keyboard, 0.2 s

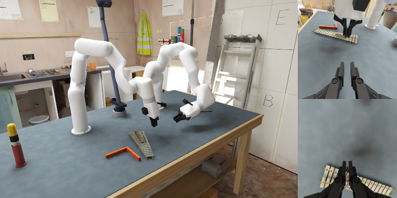R 20 521 1123, 17 98 11, 55 0 -84, 6. L 176 530 1198, -86 38 -33, -41 -16 90, 15. Camera 613, -1 31 95, 100 2 0

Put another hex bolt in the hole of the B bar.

R> a33 f13 s3 q5 x6 L> d27 f2 w37 i10 q1 l6 z8
